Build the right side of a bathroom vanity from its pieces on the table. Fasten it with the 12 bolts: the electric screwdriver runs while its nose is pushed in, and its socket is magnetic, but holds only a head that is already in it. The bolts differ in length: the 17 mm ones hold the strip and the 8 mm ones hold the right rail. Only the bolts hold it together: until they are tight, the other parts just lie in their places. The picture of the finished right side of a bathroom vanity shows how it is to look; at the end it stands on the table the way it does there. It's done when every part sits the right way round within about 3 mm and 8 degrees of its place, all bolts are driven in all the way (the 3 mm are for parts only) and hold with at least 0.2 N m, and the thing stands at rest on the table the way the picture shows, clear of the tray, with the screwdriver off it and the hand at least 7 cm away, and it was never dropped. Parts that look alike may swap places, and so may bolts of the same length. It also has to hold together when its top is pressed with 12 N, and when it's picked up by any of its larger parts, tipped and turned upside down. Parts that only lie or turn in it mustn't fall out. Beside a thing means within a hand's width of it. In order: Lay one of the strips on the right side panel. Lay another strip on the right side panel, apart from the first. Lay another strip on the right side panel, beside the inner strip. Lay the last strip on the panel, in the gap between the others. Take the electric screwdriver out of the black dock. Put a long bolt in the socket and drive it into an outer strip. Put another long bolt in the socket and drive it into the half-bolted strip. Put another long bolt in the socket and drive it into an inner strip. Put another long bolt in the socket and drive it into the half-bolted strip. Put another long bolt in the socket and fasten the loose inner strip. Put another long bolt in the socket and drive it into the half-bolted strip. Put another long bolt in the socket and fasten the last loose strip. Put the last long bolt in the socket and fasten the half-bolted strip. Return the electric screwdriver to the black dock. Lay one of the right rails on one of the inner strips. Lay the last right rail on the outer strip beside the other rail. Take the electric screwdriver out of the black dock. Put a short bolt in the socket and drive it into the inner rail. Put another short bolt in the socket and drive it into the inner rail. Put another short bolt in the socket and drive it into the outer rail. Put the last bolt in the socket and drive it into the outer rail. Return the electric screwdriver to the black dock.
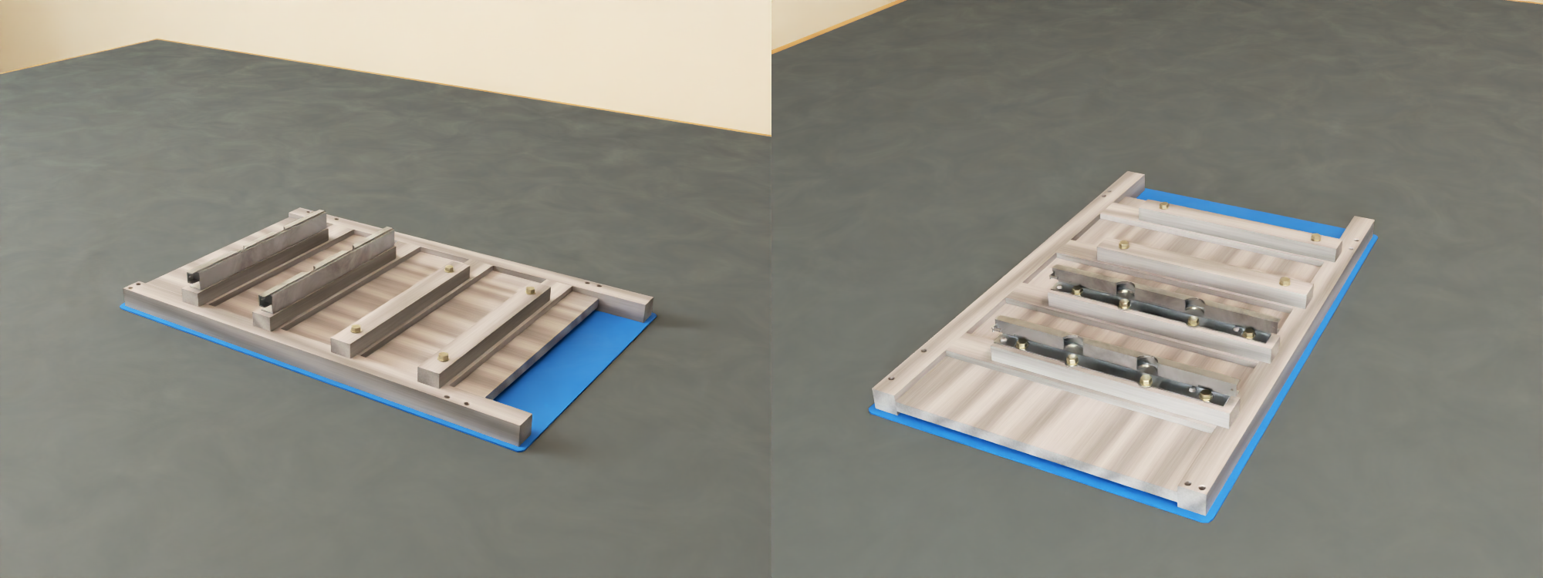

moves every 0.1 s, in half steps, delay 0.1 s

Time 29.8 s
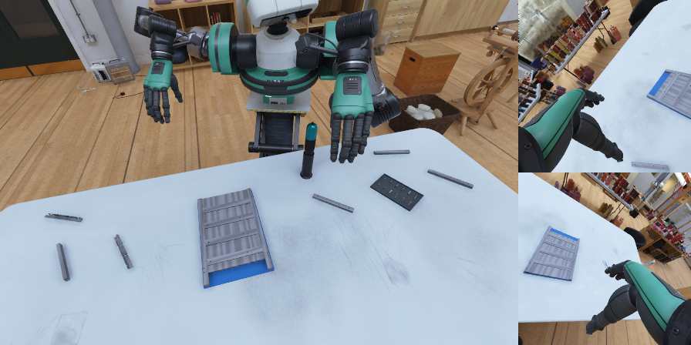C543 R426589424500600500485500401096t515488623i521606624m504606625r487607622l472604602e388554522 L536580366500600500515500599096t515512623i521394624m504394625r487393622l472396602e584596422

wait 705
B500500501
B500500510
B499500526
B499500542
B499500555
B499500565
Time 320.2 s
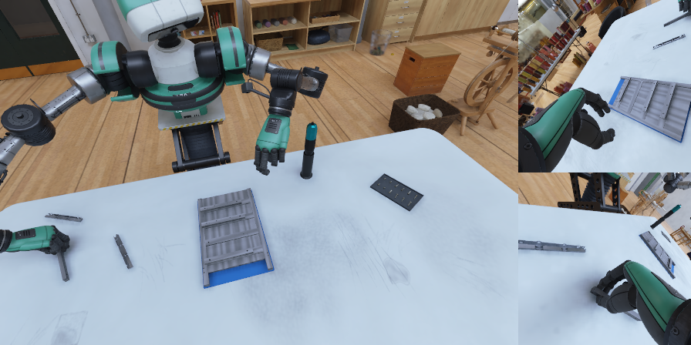C543 R332663347499600500578501563007t515535625i524556626m507557626r490540566l478539560e325588405 L498610379500600500537500593031t515476624i524430626m506430626r490460566l479460559e540596471

Rt501515495i499497497m499494497r500500497l501500497
Rt502514496i499496498
Rt501512497i499495498m500494498r500500497l501501497
Ri499494498r500500497
Rl500500498
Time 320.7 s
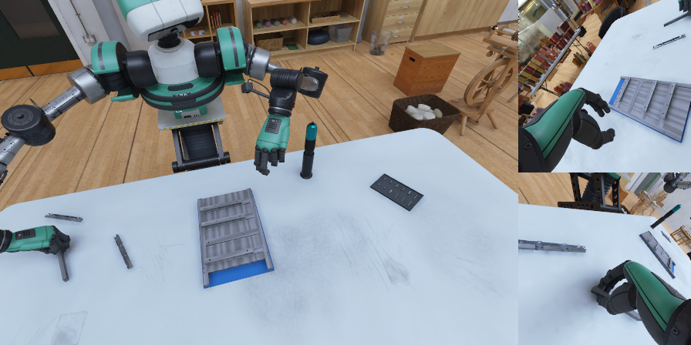C543 R332663347499600500578501563005t515537624i524557625m506557625r490540563l479539556e325588405 L498610379500600500537500593031t515476624i524430626m506430626r490460566l479460559e540596471

Rr500500497l500500498
Rl500500498
Rt501512496r500501497l500501498
Rl500501498
Rr500501498
Rl500501499
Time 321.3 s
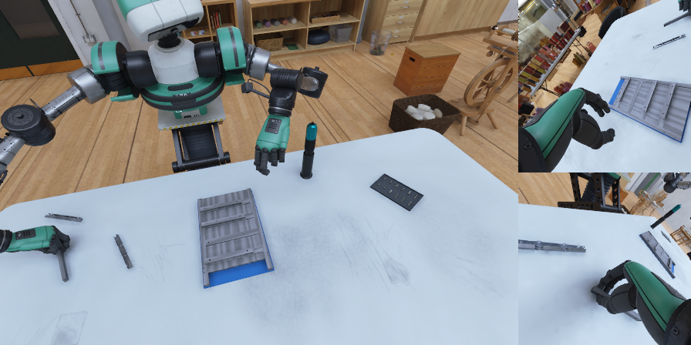C543 R332663347499600499578501563005t515537625i524557625m507557626r490541558l479540553e325588405 L498610379500600500537500593031t515476624i524430626m506430626r490460566l479460559e540596471

R500496503r499501499l500501499 L497500500
R500484503 L480500498494504503500
R500470500r499501499 L460500496487510505500
R500452500r500501499 L440502494482514508500
R504440501500500497500m499493497 L426504489479516511500
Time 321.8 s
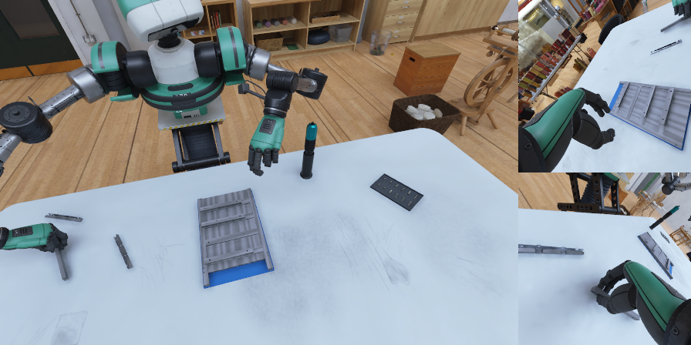C543 R332659347499600499578501563005t515537624i524557625m507557626r490542556l478542551e323586406 L492610378497600495542506591031t515476624i524430626m506430626r490460566l479460559e540597471

R521434506504500493500 L419504487475518512500
R546440512508498486500 L417504486474520514500
R570454519512498478500 L417504486474520514500
R586468525515498475500 L416506485475520512500
R594476525517498472500 L416506485475518512500
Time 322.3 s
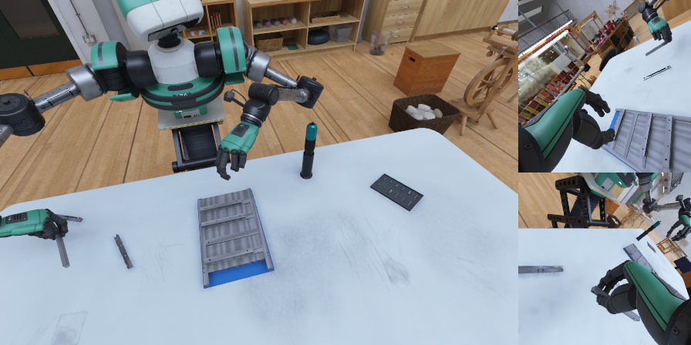C543 R343645351511599505576488563005t515537624i524557625m506557626r490543556l478542551e319581408 L470611374484595475554530579031t515476624i524430626m506430626r490460566l479460559e536604469

R594478525517498470500m500494497 L417506483474518514500
R594478525517498470500 L416506485474520514500
R593478526516498471500 L416506485474520514500
R594480528516498471500e512508492 L417506486474520511500
R594480528517498470500 L418508489474520511500
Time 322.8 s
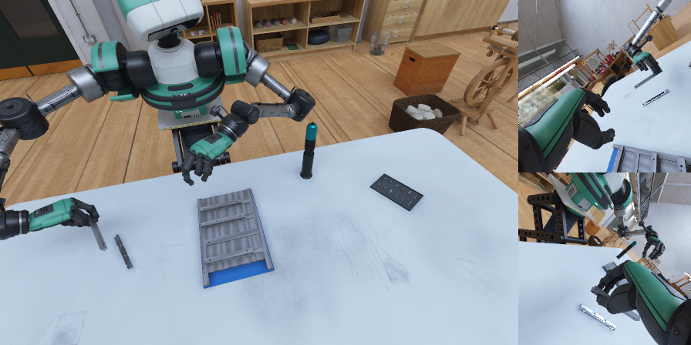C543 R368639357535592520569461561005t515537624i524557625m507557626r490543556l478542551e321583407 L448612369468585458562552559031t515476624i524430626m506430626r490460566l479460559e529614464

R594478528516498468500 L419506487474518514500
R596478529514498470500 L421512482476516514500
R593478529516498471500 L433522476483514509500
R586482528515498473500 L447532472490508505500
R569486520512500478500 L464534474494504503500
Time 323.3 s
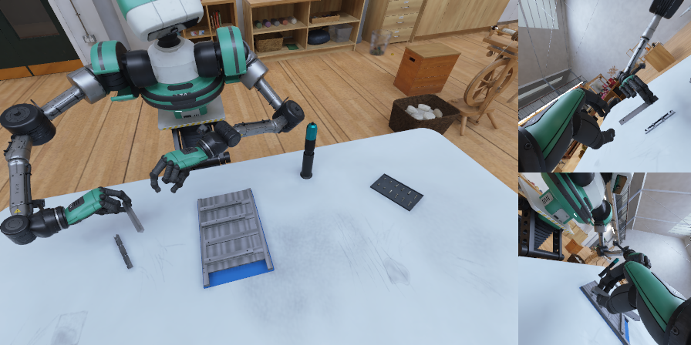C543 R394633365556576533554436555005t515537624i524557625m507557626r490543556l478542551e325587405 L428616364454573449564567538031t515476624i524430626m506430626r490460566l479460559e519623458

R547490514508500486500 L475528483
R523494508504500493500 L488514492
R507498504 L497504497
hold
R500500500
hold
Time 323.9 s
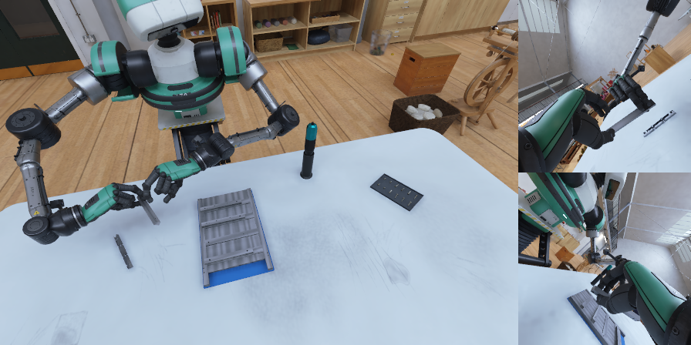C543 R403631368562569536548429552005t515537624i524557625m507557625r490543556l478542551e328590404 L423620360453571448563568536031t515476624i524430626m506430626r490460566l479460559e514625455

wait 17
Rt502512496
hold
hold
Rt501512496
hold
hold
hold
hold
hold
L497506497500498500500
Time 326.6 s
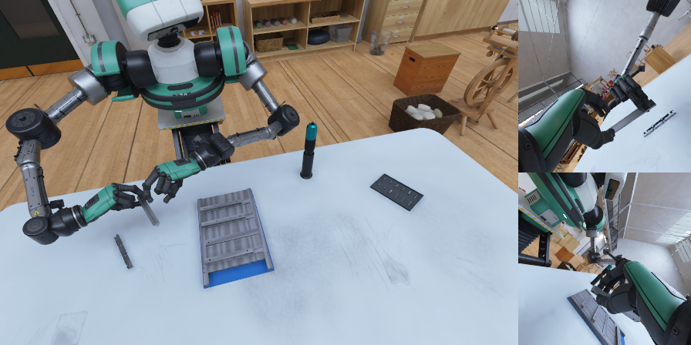C543 R403631368562569536548429552005t516537625i524557625m507557625r490543556l478542551e328590404 L423620360453571448563568536031t515476624i524430626m506430626r490460566l479460559e514625455

L493518490502496504500
L487528485502496507500
Rt500512496 L485530484499494507500
L487526485500496506500
L488522486500498503500
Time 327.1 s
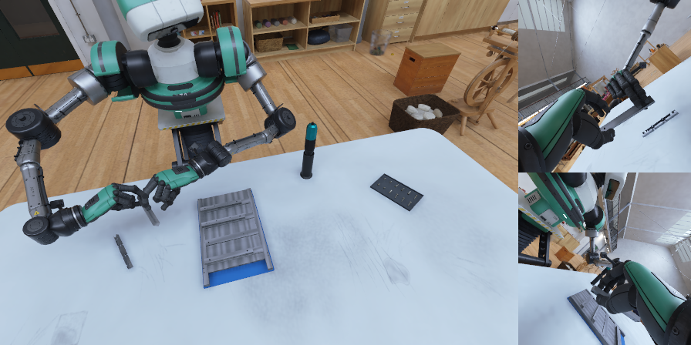C543 R403631368562569536548429552005t516537625i524557625m507557625r490543556l478542551e328590404 L420626357451569447559571539031t515476624i524430626m506430626r490460566l479460559e511628455

L490516488
L490516488
L493510490
hold
hold
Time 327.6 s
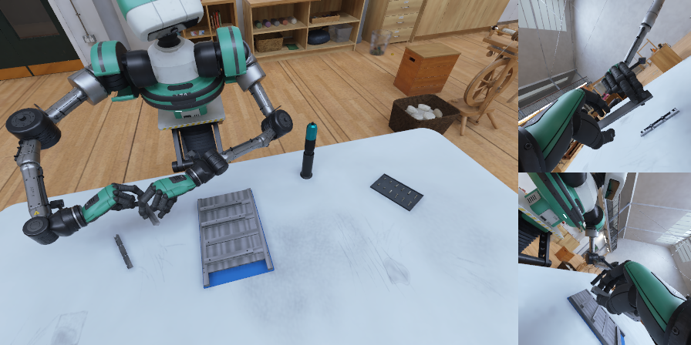C543 R403631368562569536548429552005t515537624i524557625m507557625r490543556l478542551e328590404 L418630354451569447558571539031t515476624i524430626m506430626r490460566l479460559e508629453

Li500501500m500501500
Lt500496501i500506500m500506500
hold
Lt500495500
Lt500496499i499503499m500502499
Lt501492498i499505499m500504499r500499498l500500498
Lt501492498i499505499m500505499r500500497
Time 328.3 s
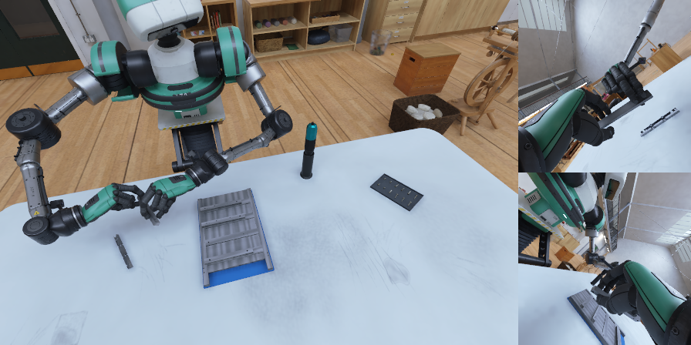C543 R403631368562569536548429552005t515537624i524557625m507557625r490543556l478542551e328590404 L418630354451569447558571539021t515472625i524436626m506436626r490460566l479460559e508629453

Lm500504499l500500497
Lt500495499i500503499m500503499r500500497
Li500503499r500500497l501500498
Ll501499498
Li500503499r500500497l500499498
Lt500495498m500503499l500500498
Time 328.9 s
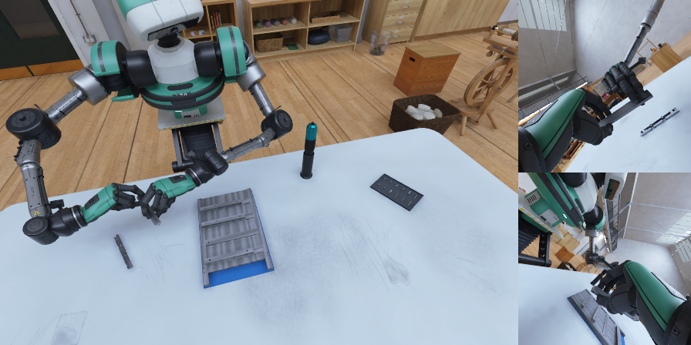C543 R403631368562569536548429552005t515537624i524557625m507557625r490543556l478542551e328590404 L418630354451569447558571539012t516466624i524440625m507440624r490460560l479460555e508629453

Li499504499r500499497l500500498
Rt501512496 Lr500499497l500500498
hold
Lt500494499r500499498l500499499
Rm499494498 Ll500499499
Lr500499499
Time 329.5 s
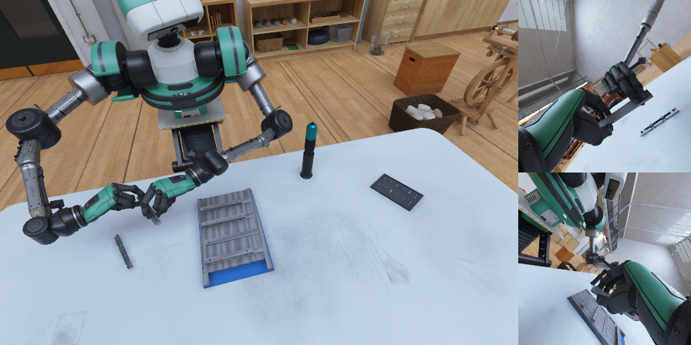C543 R403631368562569536548429552005t515537624i524557625m507557625r490543556l478542551e328590404 L418630354451569447558571539011t516467623i523440625m507440624r490459557l479459552e508629453

Lr500498499l500499499
hold
Rm500494497
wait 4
Lt501494498
Rt501511496
Rt500505498i499497499m500497499
Rt500499500i500501500m500501500
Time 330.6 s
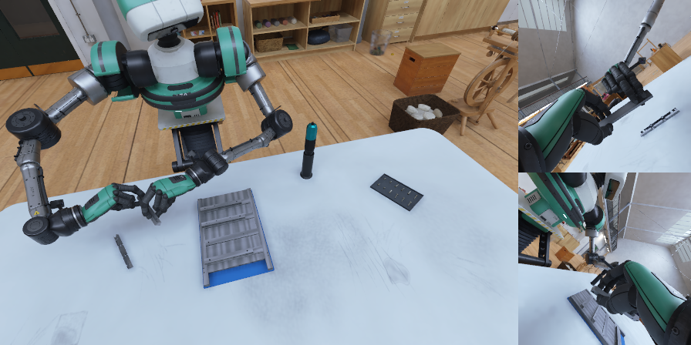C543 R403631368562569536548429552005t515537624i524557625m507557626r490543556l478542551e328590404 L418630354451569447558571539011t516466623i523440625m507440624r490456555l478458551e508629453

hold
Rt500499500i500502500m500502500
Rt500498500i500502500m500502500
Rt500497500i500504500m500503500
Rt500496500i500504500m500504500r500498503l500499501
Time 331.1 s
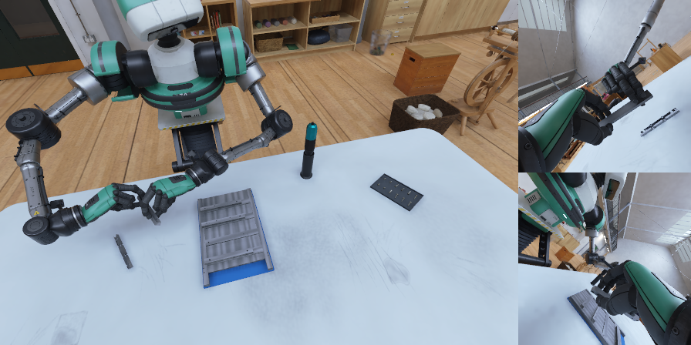C543 R403631368562569536548429552011t515534625i524560625m507559626r490543556l478542551e328590404 L418630354451569447558571539011t516466623i523440625m507440624r490456555l478458551e508629453

Rr500498506l501498505
Ri500501500r500499505l500499504
Rt500501500i500499500m499500499r500500503l500499503
Rt500495500i500505500m499505499r500500502l500498503
Rt500493500i500507500m500507500r500500502l501498503
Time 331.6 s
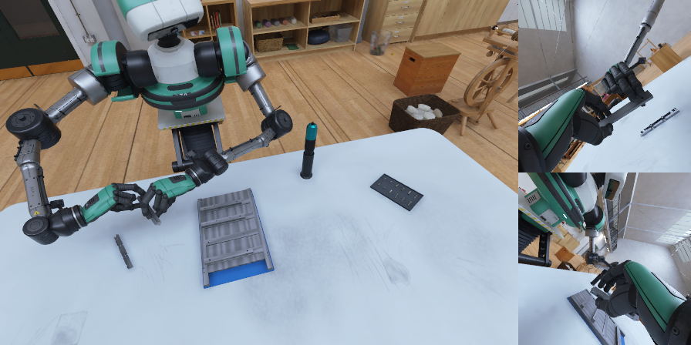C543 R403631368562569536548429552017t515531625i524562625m506563625r490541561l478540555e328590404 L418630354451569447558571539011t516466623i523440625m507440624r490456555l478458551e508629453

Rr500500502
Rr500500502l500500502
Rm500501500r500500502
Rr500500502
R499496499l500501501
R493490496r500499501
R487486493
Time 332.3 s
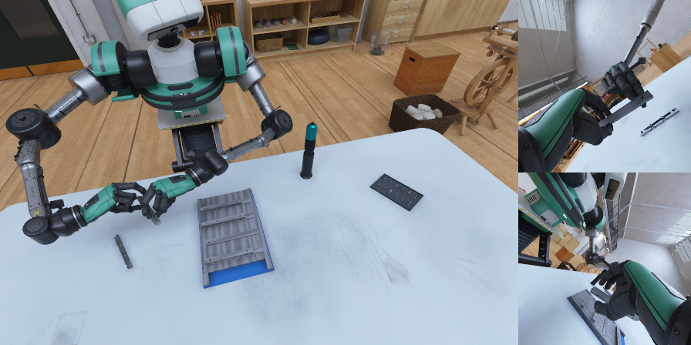C543 R403631368562569536548429552031t515524625i524570625m507570626r490541565l478539559e328590404 L418630354451569447558571539011t516466623i523440625m507440624r490456555l478458551e508629453

R484482491
R481478488
R478472488
R477470487 L506502500503496500500
R477472487 L516504501507490498500
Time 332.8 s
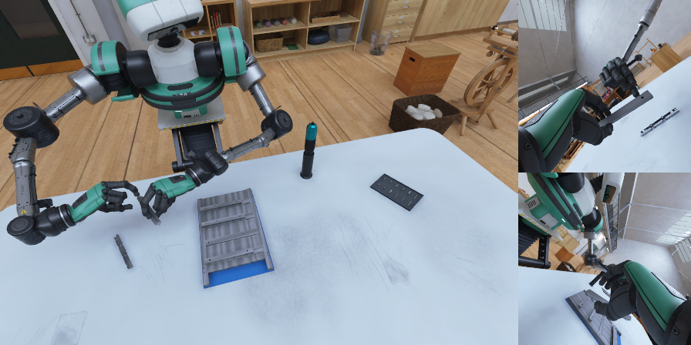C543 R398626365562569536548429552031t515524625i524570625m507570626r490540566l478539560e327589404 L418630354451569447558571539011t516466623i523440625m507440624r490456555l478458551e508629453

R478476488e500484497 L527506500514484497500
R481480491 L537508501520476496500
R484484494 L545510501522472494500
R487488493 L548512501522470494500
L548512501522470494500
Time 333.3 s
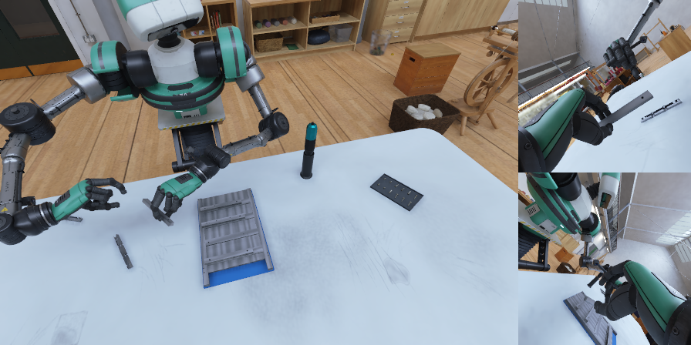C543 R393621362562569536548429552031t515524625i524570625m507570626r490540566l478539560e327586404 L425632354460576449553565554011t516466623i523440625m507440624r490456555l478458551e505634458

R499498499 L548514501524470495500
L551514501525470493500
L552514499525470493500m499502500
L550516500522470494500
L548516498522470494500
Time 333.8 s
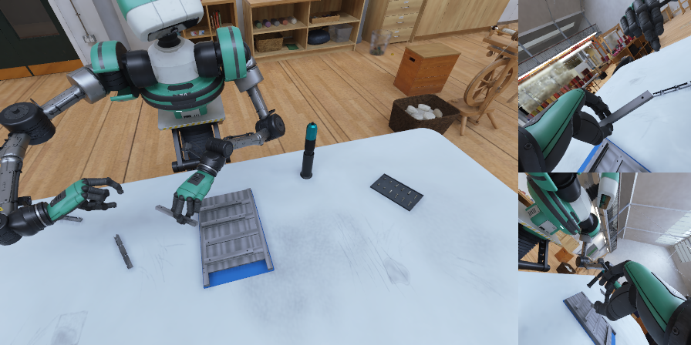C543 R392619361562569536548429552031t515524625i524570625m507570626r490540566l478539560e327585403 L440637355478589460536546581011t516466623i523440625m507440625r490456555l478458551e501637460

L547514500523470496500
L548512501523470496500
R500498500 L550514502523470496500
L550514500523470496500
L549514497523470496500t500494499m500503499
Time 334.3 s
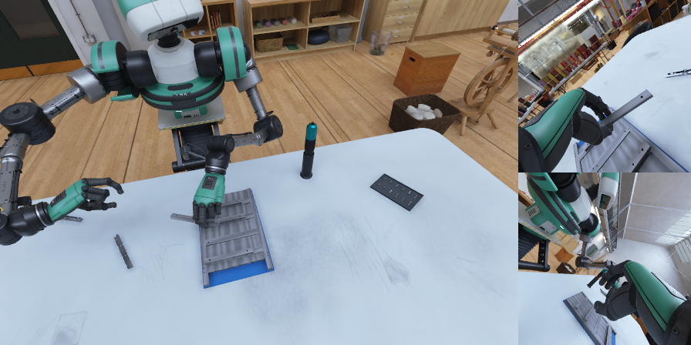C543 R392619361562569536548429552031t515524625i524570625m507570626r490540566l478539560e327585403 L453641355490596474513527595011t516466623i523440625m506440625r490456555l478458551e499637459

L548514498523470496500
L547514500523470496500
L547514500523470496500i500504499
L542524498520472496500t501493498
L534540499515478498500
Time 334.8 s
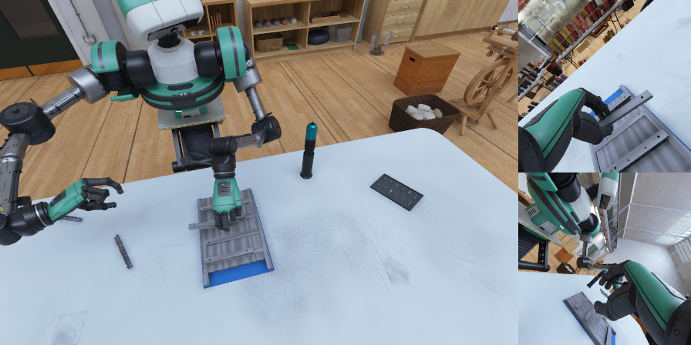C543 R392619361562569536548429552031t515524625i524570625m507570626r490540566l478539560e327585403 L466645356497600492487507599011t515466624i523440625m506440625r490456555l478458551e497635454

L523548502510486498500
L510546501
L503532500
hold
Lm500504498
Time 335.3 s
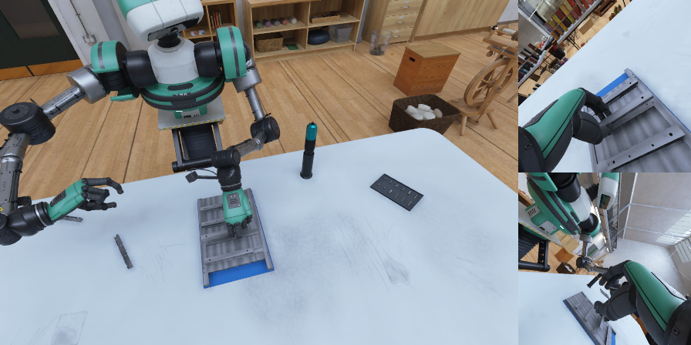C543 R392619361562569536548429552031t515524625i524570625m507570626r490540566l478539560e327585403 L471655356499600500476500597011t516466624i524440625m506440625r490456555l478458551e496636454

hold
hold
Lt500493498m500503499
hold
hold
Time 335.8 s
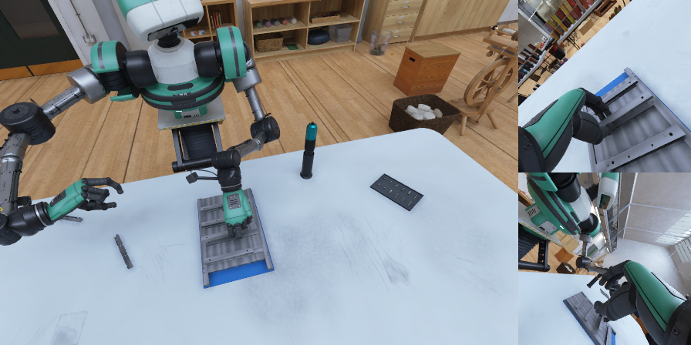C543 R392619361562569536548429552031t515524625i524570625m507570626r490540566l478539560e327585403 L471656356499600500476500597011t516466624i524440625m506441625r490456555l478458551e496636454

hold
hold
hold
hold
hold
Lt501493498
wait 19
L499506501
L499518501501502499500e507500501
L500522500
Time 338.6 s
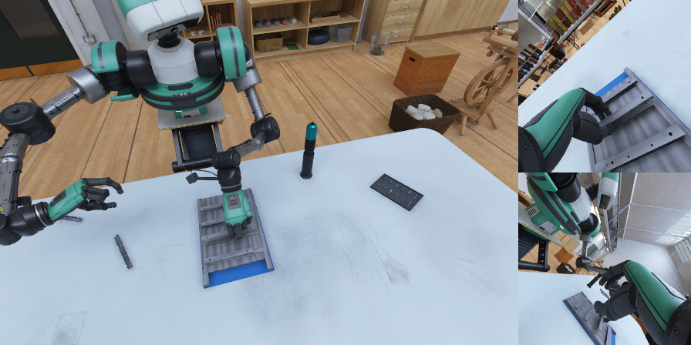C543 R392619361562569536548429552031t515524625i524570625m507570626r490540566l478539560e327585403 L471657356499600500476500597011t516466624i524440625m506440625r490456555l478458551e496636455

L501518499
L500510500
hold
hold
hold
hold
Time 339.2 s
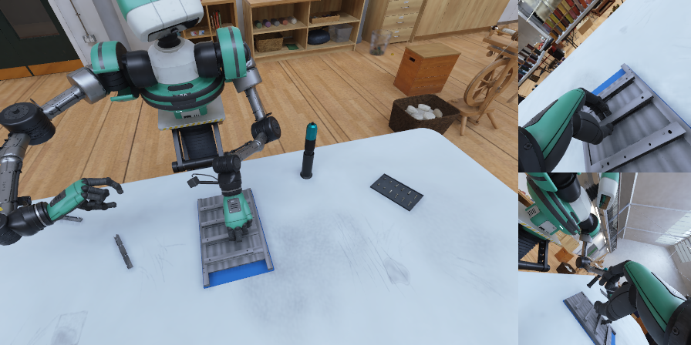C543 R392619361562569536548429552031t515524625i524570625m507570626r490540566l478539560e327586403 L471660356500600500477500597011t516466624i524440625m506440625r490456555l478458551e497636455

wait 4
L500500500
L500502500
hold
L499502501
L500502500
L501502499
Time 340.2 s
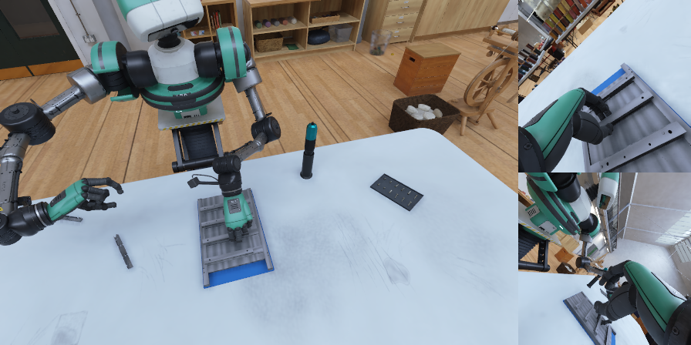C543 R392619361562569536548429552031t515524625i524570625m507570626r490540566l478539560e327586403 L471661356500600500477500597011t516466624i524440625m506440625r490456555l478458551e497636455

hold
L501500499m500504498
L501500501
L500500503m500503499
L499500504
L497502506501500499500
hold
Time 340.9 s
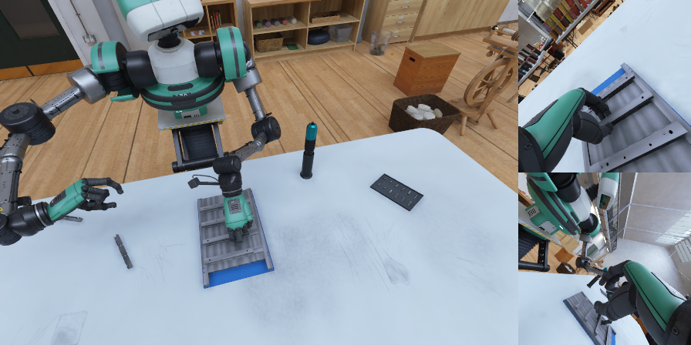C543 R392619361562569536548429552031t515524625i524570625m507570626r490540566l479539560e327586403 L471661356500600500477500597009t516464623i524441625m507440625r490456555l478458551e497636456

L496502502i499504499m499505498
L497502500
L499502499
L500502500m500505498
hold
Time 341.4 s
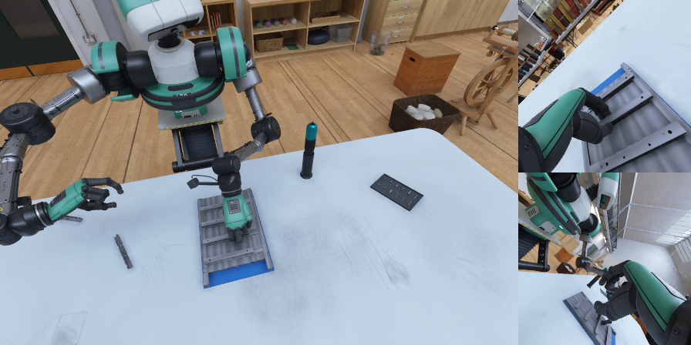C543 R392619361562569536548429552031t515524625i524570625m507570626r490540566l479539560e327586403 L471661356500600501477500597008t516464623i523441625m506440625r490456555l478458551e497636455

hold
L500502503
hold
hold
Le459520509
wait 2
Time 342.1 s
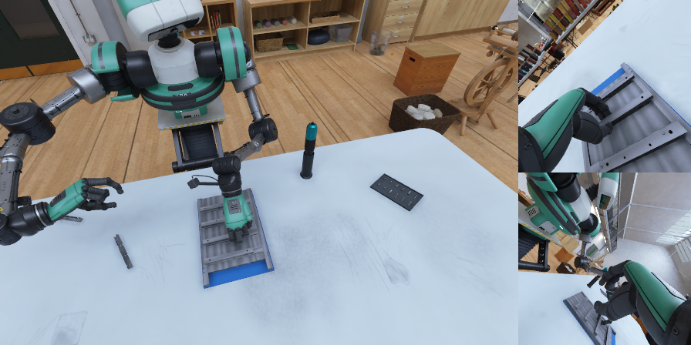C543 R392619361562569536548429552031t515524625i524570625m507570626r490540566l479539560e327586403 L471661356500600501477499597008t516464623i523441625m506440625r490456555l478458551e494638456

hold
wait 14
Lt500495499
hold
hold
hold
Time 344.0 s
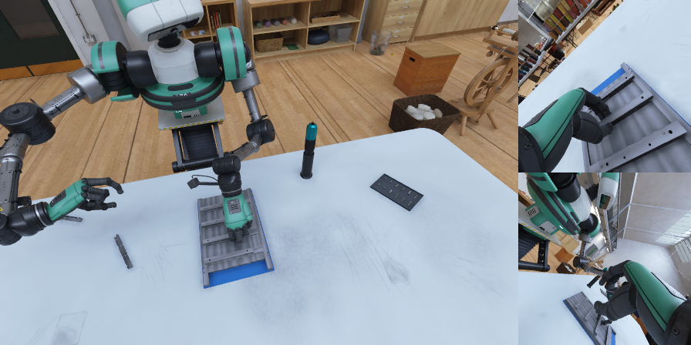C543 R392619361562569536548429552031t515524625i524570625m507570626r490540566l479539560e327586403 L471661356500600501477500597009t516465624i523441625m506440625r490456555l478458551e492639456

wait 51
Li500503499
hold
hold
hold
hold
hold
hold
hold
hold
hold
hold
hold
hold
hold
hold
hold
hold
hold
hold
hold
hold
hold
hold
hold
hold
hold
hold
hold
hold
hold
hold
hold
hold
hold
hold
hold
hold
hold
hold
hold
hold
hold
hold
hold
Lt501495498
hold
hold
hold
hold
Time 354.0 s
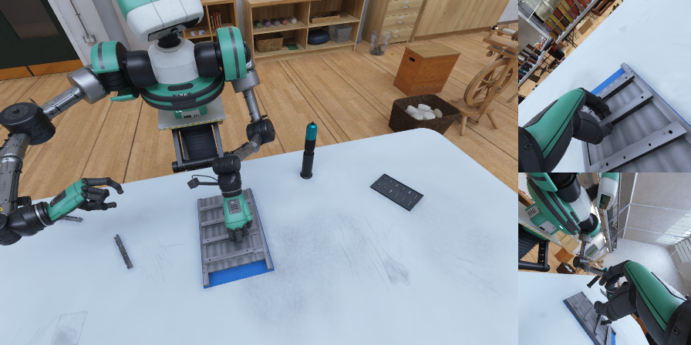C543 R392619361562569536548429552031t515524625i524570625m507570626r490540566l479539560e327586403 L471661356500600501477500597009t516465623i523441625m506440625r490456555l478458551e492639456

hold
hold
hold
Li499504499
hold
hold
hold
hold
hold
hold
hold
hold
hold
hold
hold
hold
Lt500495499
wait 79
L499500501
L500500500t500496499i499503499
Lt500498500i500501500m500502499
Lt500501500i500499500m500499500
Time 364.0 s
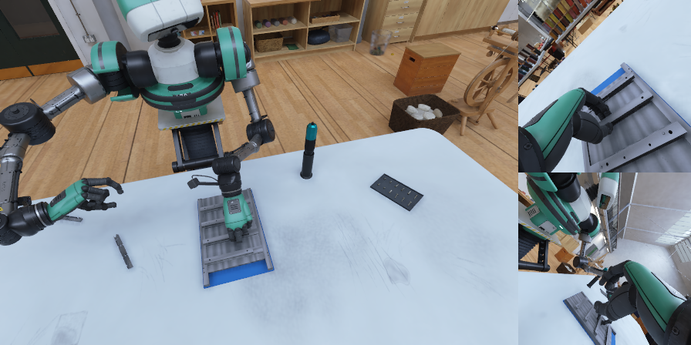C543 R392619361562569536548429552031t515524625i524570625m507570626r490540566l479539560e327586403 L471661356500600501477499597009t516465624i523441625m506441625r490456555l478458551e492639456

hold
Lt500502500i500498500m500498500
Lt500502500i500498500m500497500
L501498501t500504500i500496500m500495500
Li500496500r500501502l500501501
L500498500t500503500r500502505l500501504
